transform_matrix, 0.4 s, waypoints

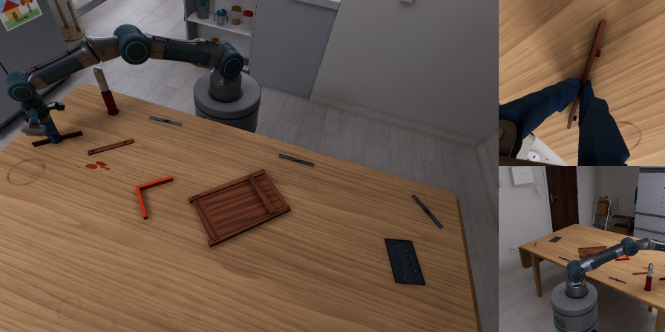R 599 -495 12, 0 0 -100, 71 71 1, 5. Base. Camera 1107 393 887, -60 -12 -79, -31 95 9
matrix: -0.707 0.707 0.004 0.599 0.707 0.707 0.005 -0.495 0.001 0.006 -1.000 0.012; gripper: 0.005
base: 0.000 0.000 0.000

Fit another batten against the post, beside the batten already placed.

matrix: -0.707 0.707 0.005 0.599 0.707 0.707 0.005 -0.495 0.000 0.007 -1.000 0.016; gripper: 0.000
